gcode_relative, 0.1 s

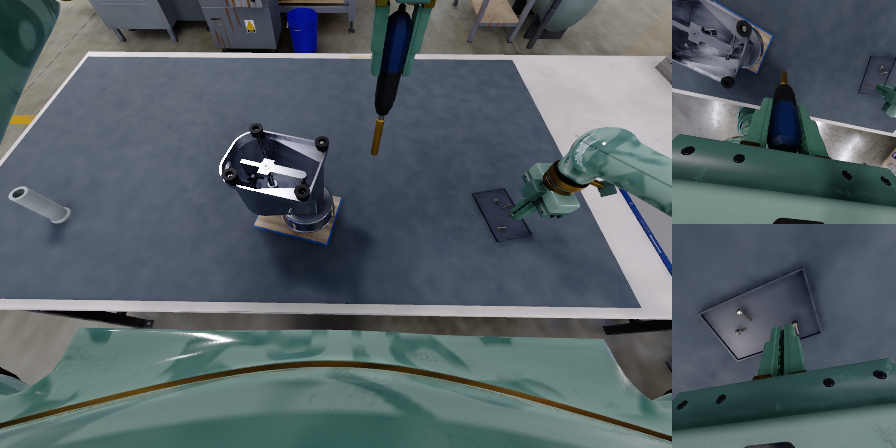R 451 -432 814, -1 6 -100, -100 -5 1, 3. L 462 -62 1161, 0 0 -100, 1 -100 0, 28. Base. Head 1 62. Camera 131 1 1351, 46 1 -89, 2 -100 0

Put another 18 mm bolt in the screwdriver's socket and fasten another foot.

T1 G91 G1 X1.8 Y15.2 Z16.0 A3.9 B0.3 C0.5 S0.0
T2 G91 G1 X0.0 Y0.0 Z0.0 A0.0 B0.0 C0.0 S17.7
